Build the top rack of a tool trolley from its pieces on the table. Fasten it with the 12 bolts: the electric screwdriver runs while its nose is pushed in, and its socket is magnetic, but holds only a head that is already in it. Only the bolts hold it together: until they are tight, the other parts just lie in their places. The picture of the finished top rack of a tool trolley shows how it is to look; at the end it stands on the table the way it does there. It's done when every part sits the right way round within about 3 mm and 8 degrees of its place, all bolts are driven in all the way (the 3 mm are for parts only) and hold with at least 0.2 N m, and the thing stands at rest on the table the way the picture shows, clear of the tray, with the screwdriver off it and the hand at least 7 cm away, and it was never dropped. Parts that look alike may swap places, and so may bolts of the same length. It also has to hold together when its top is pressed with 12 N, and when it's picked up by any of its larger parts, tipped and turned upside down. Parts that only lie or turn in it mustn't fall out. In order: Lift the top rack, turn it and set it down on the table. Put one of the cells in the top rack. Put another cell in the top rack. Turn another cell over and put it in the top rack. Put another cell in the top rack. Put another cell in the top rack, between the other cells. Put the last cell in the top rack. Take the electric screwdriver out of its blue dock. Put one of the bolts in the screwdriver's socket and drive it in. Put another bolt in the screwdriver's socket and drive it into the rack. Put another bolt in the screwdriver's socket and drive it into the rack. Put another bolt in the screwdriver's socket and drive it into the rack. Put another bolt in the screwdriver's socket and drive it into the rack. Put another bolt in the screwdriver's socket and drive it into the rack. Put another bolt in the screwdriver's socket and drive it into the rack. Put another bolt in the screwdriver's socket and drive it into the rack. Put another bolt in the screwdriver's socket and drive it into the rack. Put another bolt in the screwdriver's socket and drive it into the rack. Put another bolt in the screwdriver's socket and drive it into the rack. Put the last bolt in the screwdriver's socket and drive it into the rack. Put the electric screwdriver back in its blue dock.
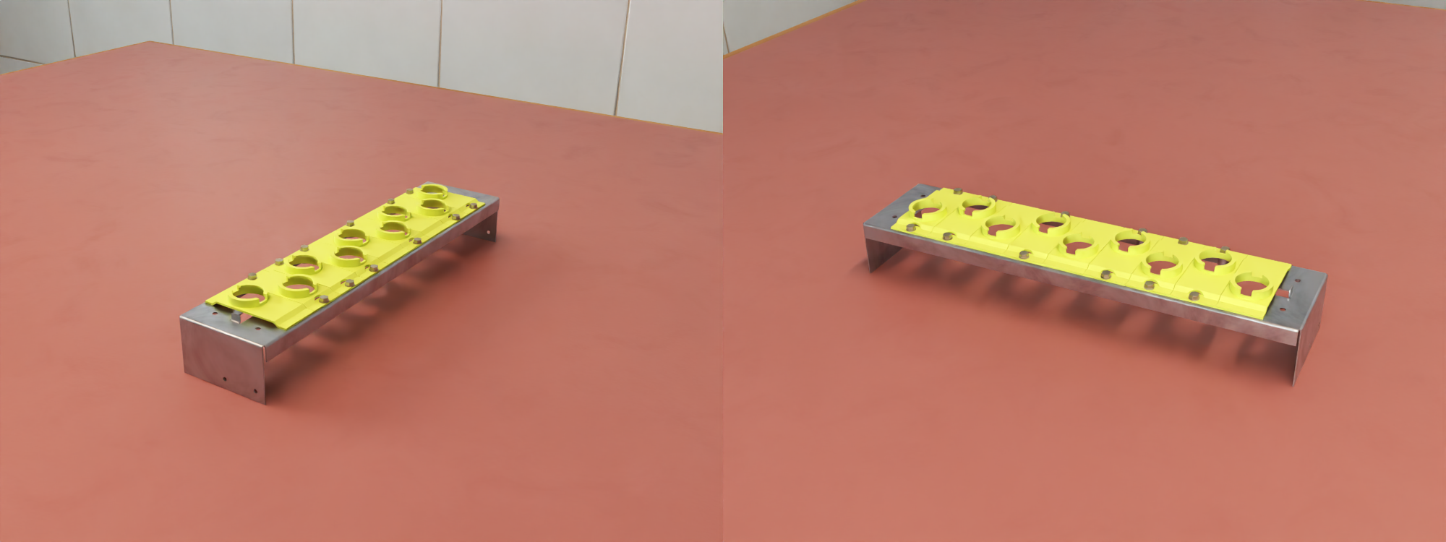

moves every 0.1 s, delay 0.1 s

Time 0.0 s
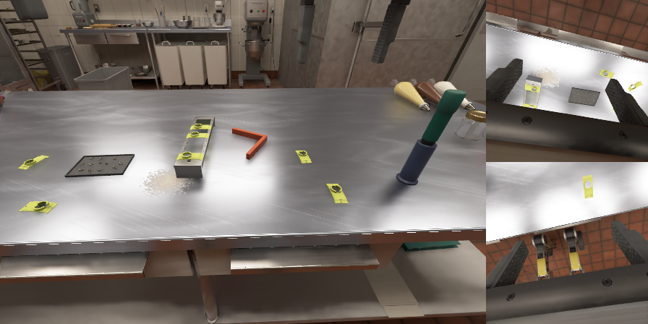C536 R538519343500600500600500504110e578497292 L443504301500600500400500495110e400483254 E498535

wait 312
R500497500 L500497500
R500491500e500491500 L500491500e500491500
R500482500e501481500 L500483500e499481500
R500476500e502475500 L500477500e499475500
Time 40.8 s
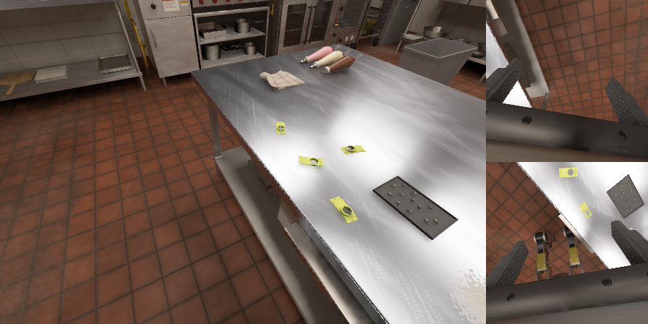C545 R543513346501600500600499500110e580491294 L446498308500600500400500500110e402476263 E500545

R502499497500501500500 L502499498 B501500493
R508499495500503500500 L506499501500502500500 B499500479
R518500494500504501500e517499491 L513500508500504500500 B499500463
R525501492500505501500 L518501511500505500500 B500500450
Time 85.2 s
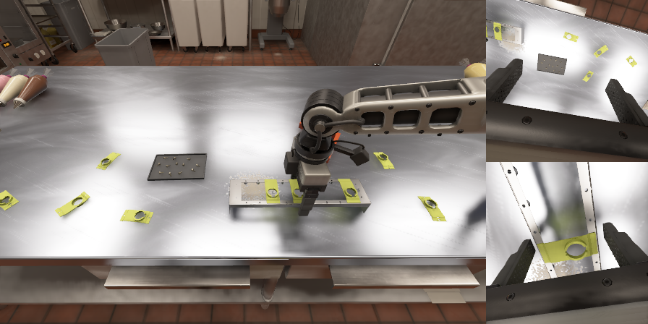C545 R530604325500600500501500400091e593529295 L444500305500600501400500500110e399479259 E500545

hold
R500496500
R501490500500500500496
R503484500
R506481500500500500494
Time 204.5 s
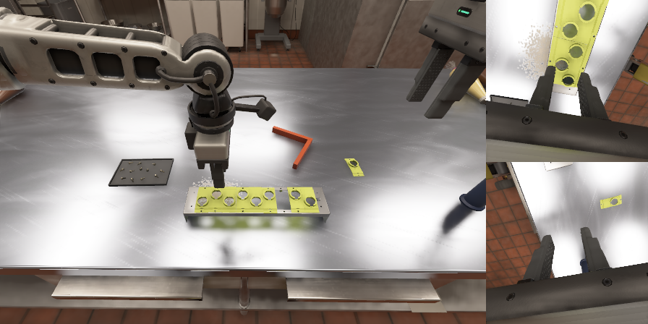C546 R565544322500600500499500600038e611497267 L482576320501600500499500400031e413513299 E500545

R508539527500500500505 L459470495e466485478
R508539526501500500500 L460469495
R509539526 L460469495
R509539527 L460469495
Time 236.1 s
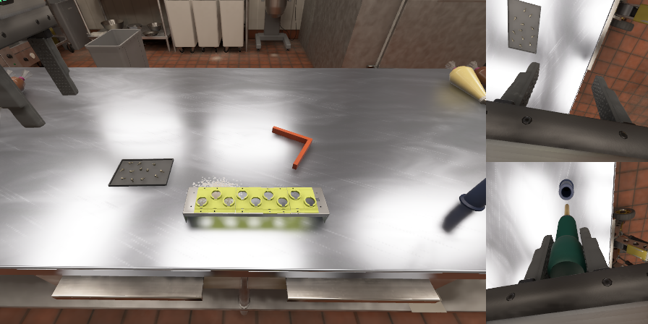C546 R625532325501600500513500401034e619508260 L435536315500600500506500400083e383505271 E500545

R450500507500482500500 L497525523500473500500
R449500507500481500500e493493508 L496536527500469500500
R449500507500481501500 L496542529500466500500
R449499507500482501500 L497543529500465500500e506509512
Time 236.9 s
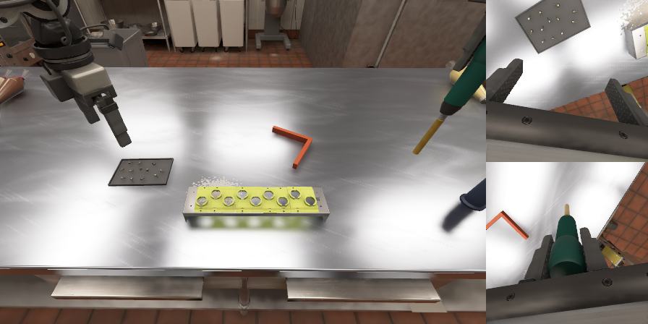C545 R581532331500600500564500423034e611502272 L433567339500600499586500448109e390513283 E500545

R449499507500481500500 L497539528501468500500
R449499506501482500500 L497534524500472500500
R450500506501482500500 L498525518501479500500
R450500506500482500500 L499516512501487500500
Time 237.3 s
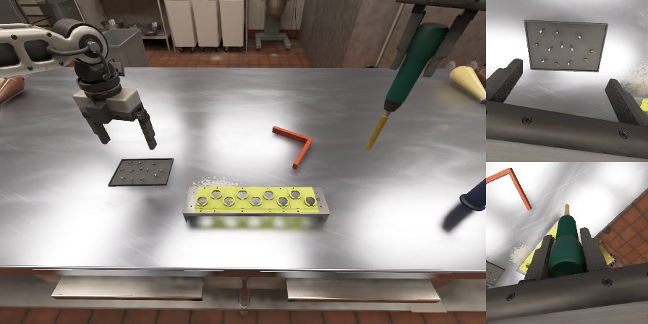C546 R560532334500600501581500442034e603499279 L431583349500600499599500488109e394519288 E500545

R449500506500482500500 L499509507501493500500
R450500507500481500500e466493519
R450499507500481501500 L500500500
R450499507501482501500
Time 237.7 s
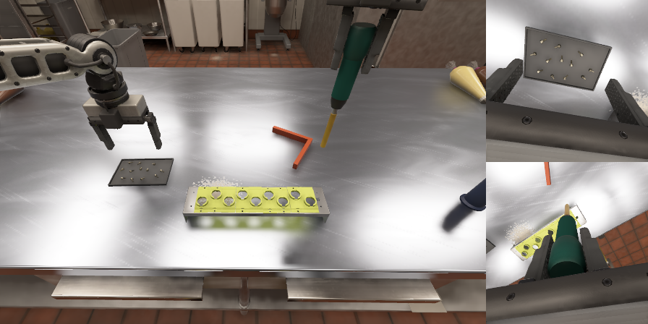C546 R535533337500600500596500471034e584496291 L431588353500600500600500501109e396521290 E500545

R454500506501484500500
R461500506500486500500
R471499504500489500500
R480499503500493500500
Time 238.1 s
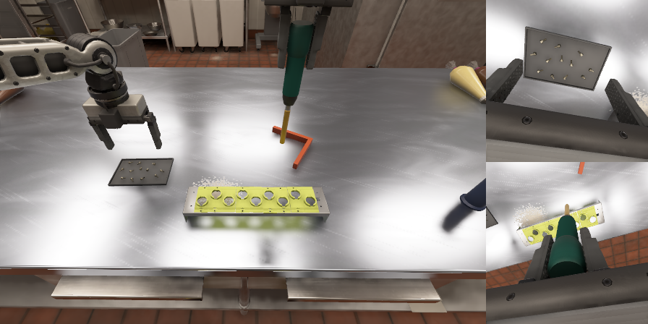C545 R517532340500600500600500494034e571495296 L432587353500600500600500501109e397520290 E500545

R489499502501496500500
hold
hold
hold
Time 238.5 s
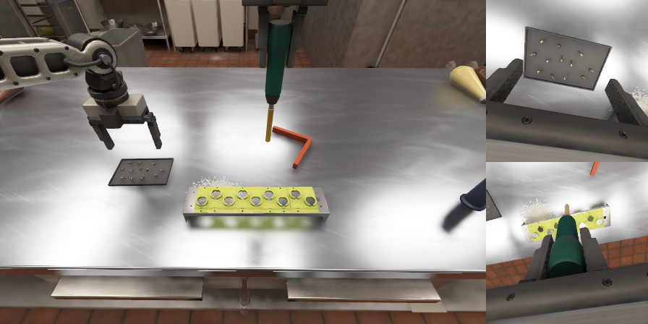C545 R513533341500600501600500499034e568496297 L432587353500600500600500501109e397520290 E500545

hold
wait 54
L500500500500501500467
L500500500500505500500
L500501499500511500460
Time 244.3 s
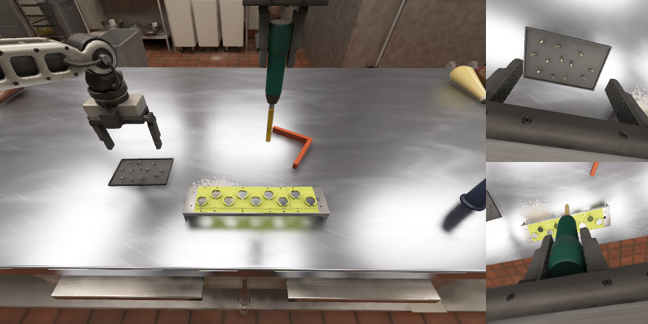C545 R513532341500600501600500499034e568496297 L432587353500600500600500500083e397520290 E500545

L501502498500519500466
L501503498500526500460e500499500
L501503497500533500467
L501503497500537500500
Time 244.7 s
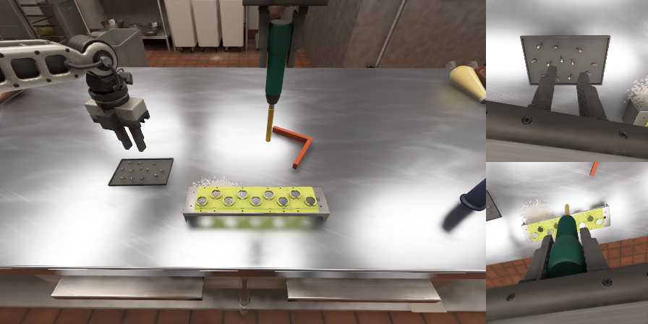C545 R513532341500600501600500499034e568495297 L432588352500600500594500467008e397520290 E500545

L500504497500539500500
L501504497500539500500
L501504497500539500500
L501504497500539500500
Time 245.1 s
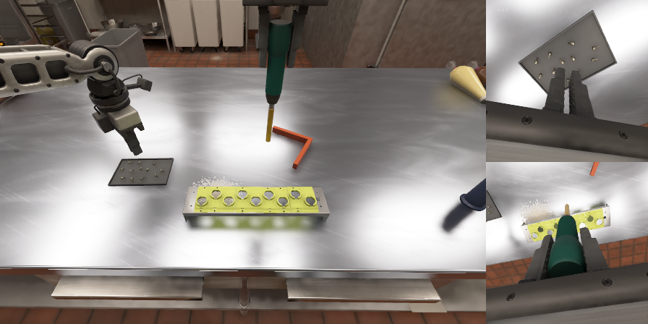C545 R513532341500600501600500499034e568496297 L432590351500600500560500420008e396522289 E500545

L501504497500539500500
L501503497500539500500e500499500
Re500497499 L501503497500539500500
L501503497500539500500
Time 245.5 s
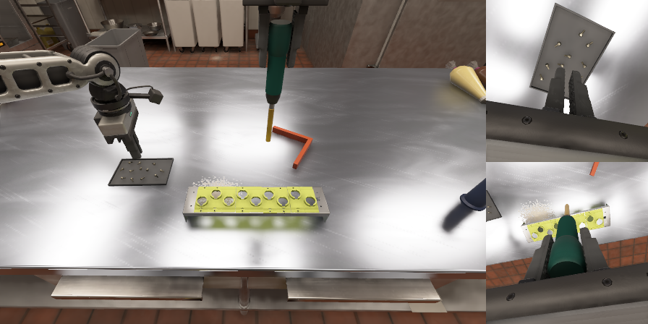C545 R513532341500600501600500499034e568496297 L433591350500600500511500401008e395523289 E500545

L501504496500539500500
L501505496500540500500
L501504497500540500500
L501503497500539500500
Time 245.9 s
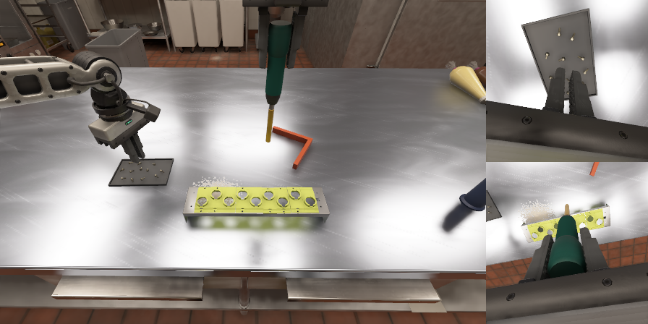C546 R512533341500600501600500499034e567496297 L432594348500600500452500412008e394524289 E500545

L502504497500539500500
L502504497500539500500
L501503497500539500500
L501503497500539500500
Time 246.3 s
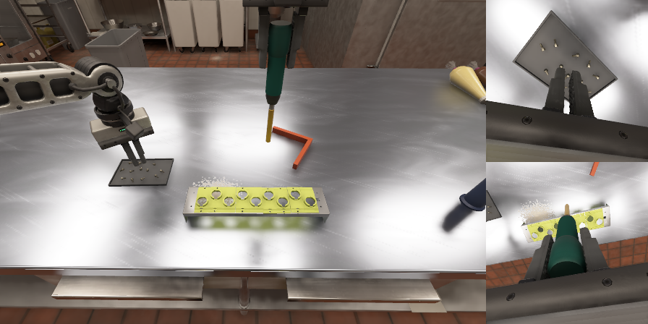C546 R512533341500600501600500499034e567496297 L433595347500600500411500455008e393526288 E500545

L501504497500539500500
L501505497500538500500
L501506497500534500500e500500500
L500508498500528500500
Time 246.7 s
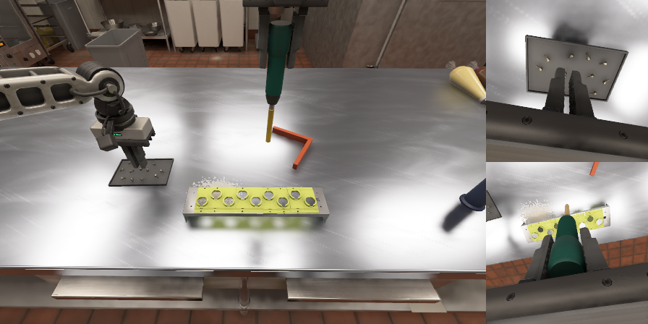C546 R512533341500600501600500499034e567495297 L433597345500600500402500519008e392527288 E500545

L500511499500520500500
L500512499500512500500
L500510499500506500500
L500506500
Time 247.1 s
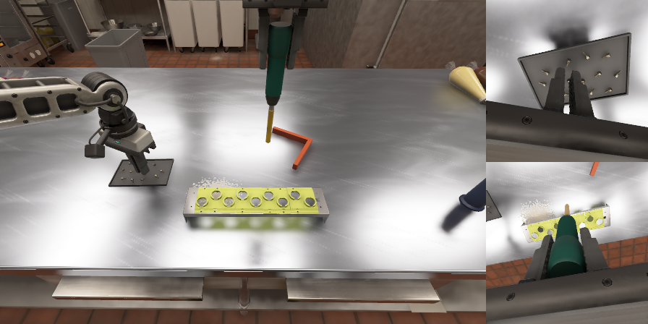C546 R512534341500600501600500499034e567496297 L433602345500600500410500543008e393529288 E500545

L501503500
hold
hold
L500500500
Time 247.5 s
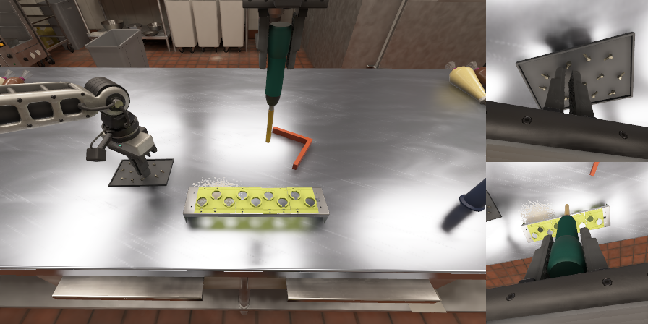C546 R512533341500600501600500499034e567496297 L434604345500600500411500545008e393530288 E500545

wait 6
L500501500
L500503500
L500504499
L500505499
L499505500
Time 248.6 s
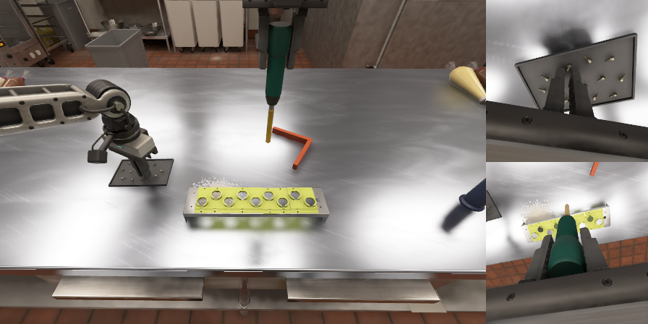C546 R512533341500600501600500499034e567496297 L434606345500600500411500545008e393531288 E500545

L499504500
L500503500
hold
hold
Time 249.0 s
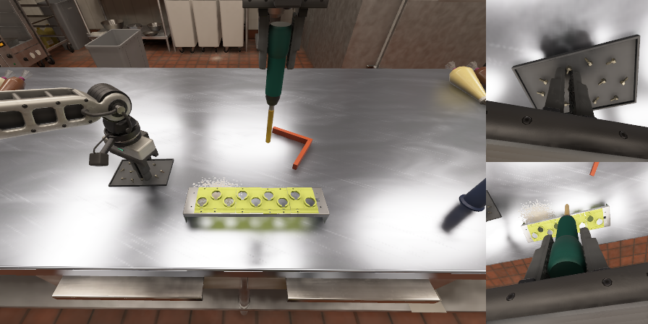C546 R512533341500600501600500499034e567496297 L434607345500600500411500545008e393531288 E500545

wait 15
L500501500500500500497
hold
hold
hold
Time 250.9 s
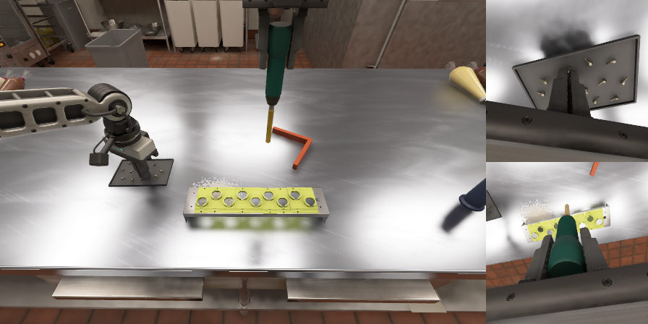C546 R512533341500600501600500499034e567496297 L433607345500600500411500545002e393531288 E500545

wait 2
L500498500
L500494500
L503489500500497499500
L507485499499493496500
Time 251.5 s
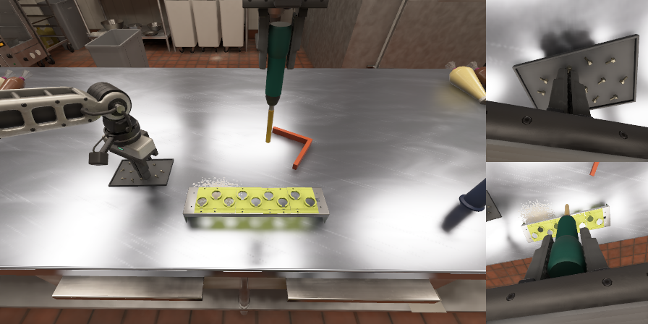C546 R512534341500600501600500499034e567496297 L433606345500600500411500545002e393531288 E500545

L514484498497488491500
L522485498495482486500
L528488498494475483500
L533491498492471480500
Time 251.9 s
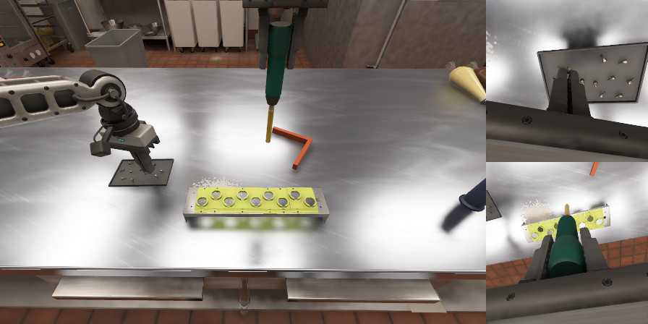C546 R512533341500600501600500499034e567496297 L440599344513599497405514527002e392530288 E500545

L536492498490470478500e496507496
L536492498488470478500
R500497500 L536491498485471478500
R500495500 L535491498482473478500
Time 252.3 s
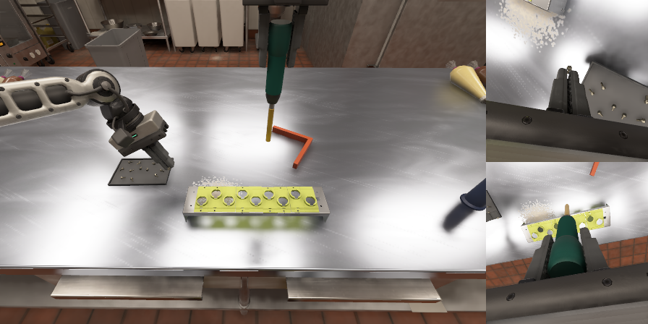C545 R513532341500600501600500499034e568495297 L458593343549587496416546473002e392534286 E500545

R500493499 L535491498480475478500
R501490499 L535491498478476478500
R500487500 L534491498476478478500
R499486500 L534490498474481478500
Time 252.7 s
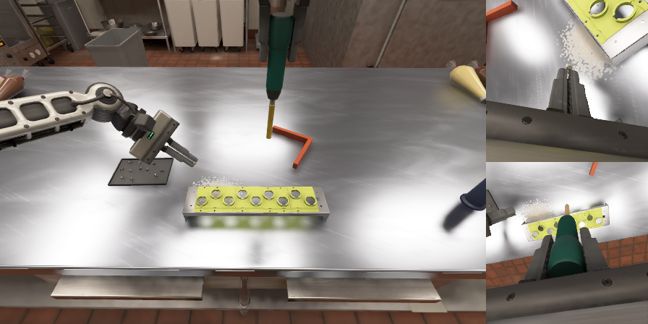C545 R513529341500600501600500499034e567493296 L474590342577564495452553430002e393541286 E500545

R498488499 L534490498473484478500e509518503
R495493500 L534490498472486478500
R492498500 L531490498472488479500
R489503500 L526491498475490482500
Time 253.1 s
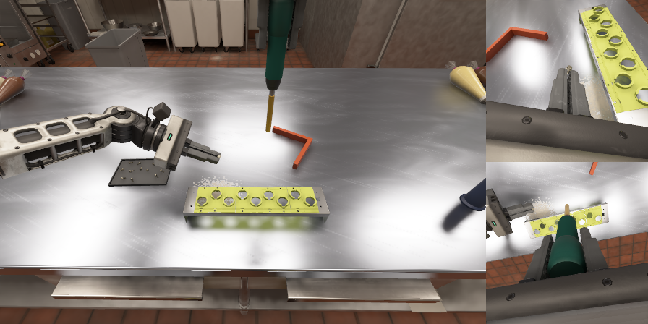C546 R511526341500600501600500499034e563493296 L488586341594533495486526404002e396551287 E500545

R488506500 L520492499481493486500
R487508500 L514494499487495490500
R487509500 L508497500493497494500
R487508500
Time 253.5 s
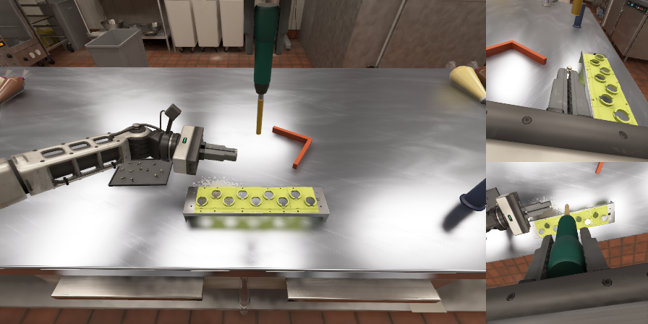C546 R506528341500600501600500499034e560494297 L495583341599515498498502400002e398556286 E500545

R487508500
R487508500 L500500500500500500500
R488508500
R489507500
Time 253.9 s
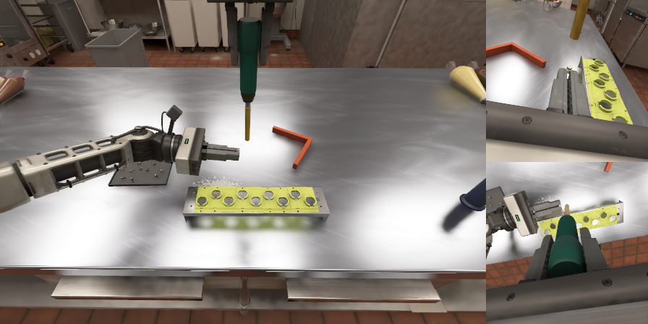C546 R500532341500600501600500499034e556495298 L496583341599513499499500400002e399557286 E500545

R491505500
R494502500
R497501499
hold
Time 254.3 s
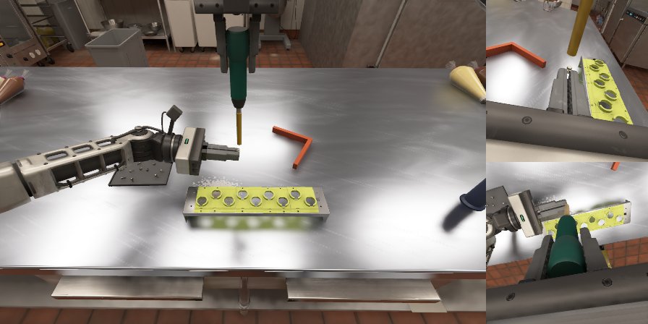C546 R496535341500600501600500499034e553497299 L496583341599513499499500400002e399557286 E500545

hold
hold
R500499500
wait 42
R500500500
R500503499
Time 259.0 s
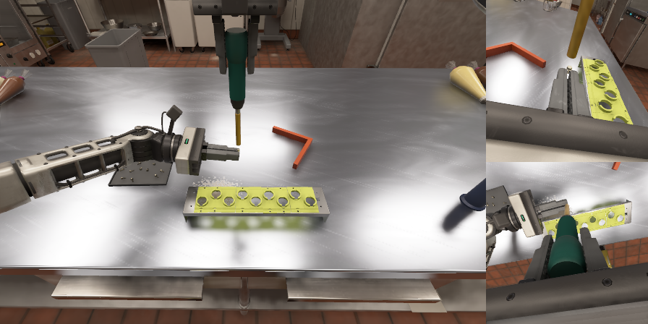C546 R496535341500600501600500499034e553497299 L496583341599513499499500400002e399557286 E500545

R500505498
R500506499
R500505500 L500499500
R500504500
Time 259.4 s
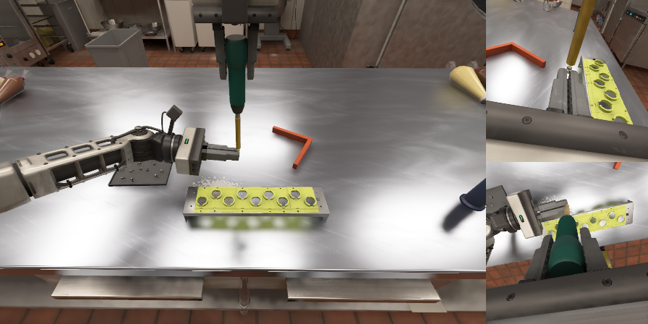C546 R496538341500600501600500499034e554498299 L496583341599513499499500400002e399557286 E500545

R500503499
R500503499
R500504500
R500505500
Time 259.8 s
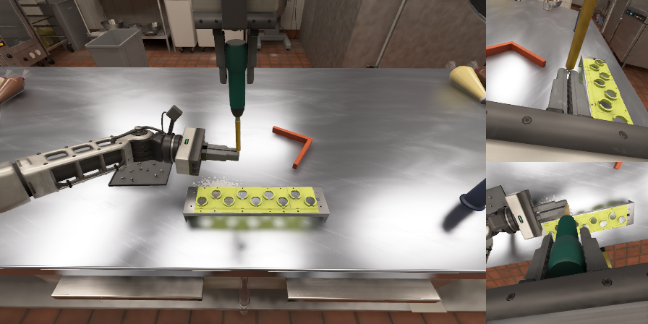C546 R496540340500600501600500499034e554498300 L496583341599513499499500400003e399557286 E500545

R500505500
R500505500
R501505500
hold
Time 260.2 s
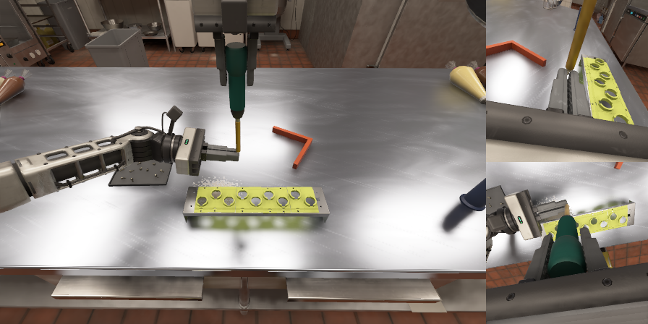C546 R496540340500600501600500499034e554499300 L496583341599513499499500400003e399557286 E500545

hold
hold
R499501500
R499499500 L500498500
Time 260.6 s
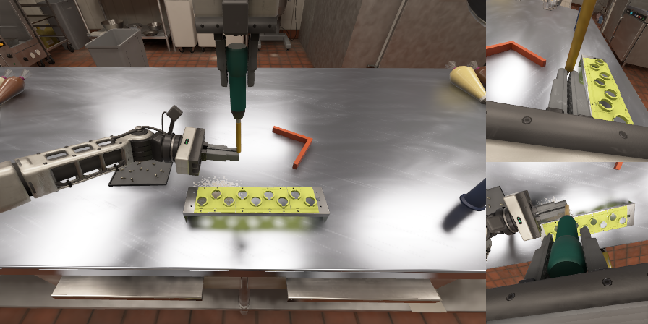C546 R496540341500600501600500499034e554499300 L496583341599513499499500400003e399557286 E500545

R499499499
R500500499
hold
hold
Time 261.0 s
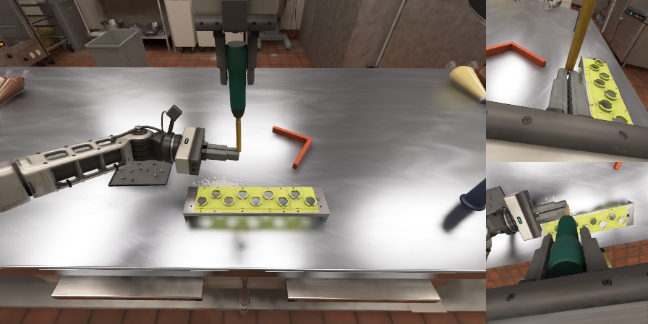C546 R496540341500600501600500499034e554499300 L496583341599513499499500400002e399557286 E500545

hold
Re500518507
hold
hold
hold
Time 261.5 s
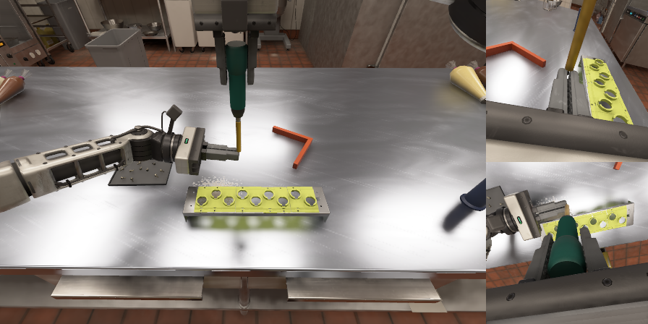C545 R497539341500600501600500499034e556502301 L497582341599513499499500400002e400556286 E500545

hold
hold
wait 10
L500499500500500500507
hold
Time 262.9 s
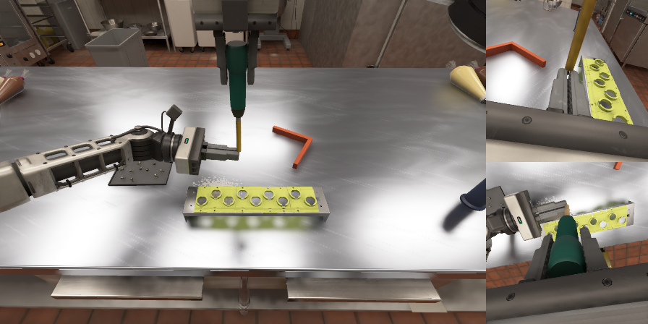C545 R497539340500600501600500499034e556502301 L497582341599513499499500400003e400556286 E500545

hold
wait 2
R500498500 L499499500
R499496500 L496500499
R500494500 L490501498500500501500
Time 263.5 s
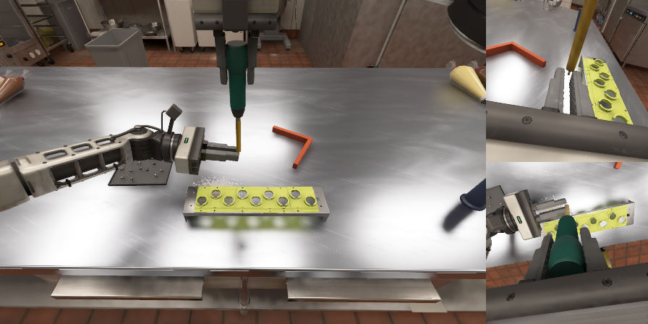C545 R497539340500600501600500499034e555502301 L497582341599513499499500400009e400556286 E500545

R499493499 L484503496500500503500
R498494497 L480503493500500506500
R495497492 L479504489500500510500
R490502484 L480506485500500514500
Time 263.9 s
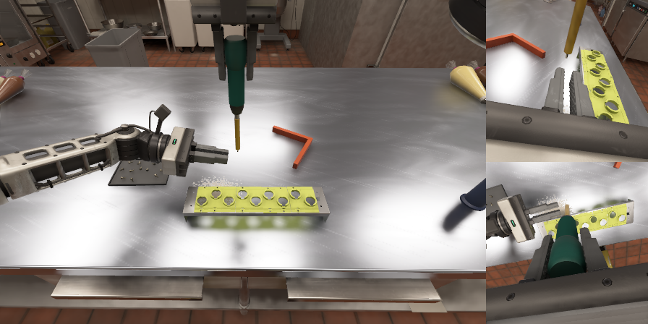C545 R496537339500600501600500499034e555501301 L488583338597522499499500400009e393551282 E500545

R484506477 L481507481500500516500e481471491
R479510470 L482507480500500518500
R476512465 L483507481500501517500
R475513464 L487508484500501515500
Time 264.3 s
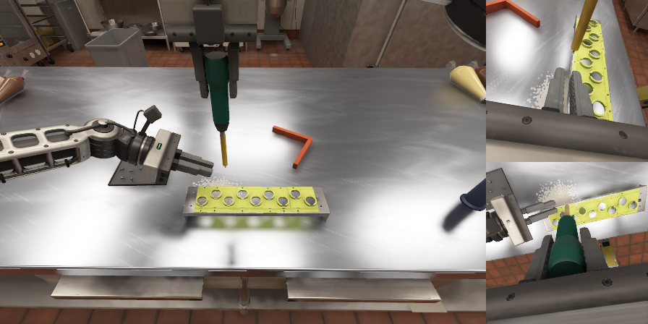C545 R488541328500600501600500499034e554502301 L481586330590544499499500400009e387542279 E500545

R477514466 L492509487500500512500
R481514471 L497510492500500508500
R486512478 L501510495
R492510487 L503509498500500502500
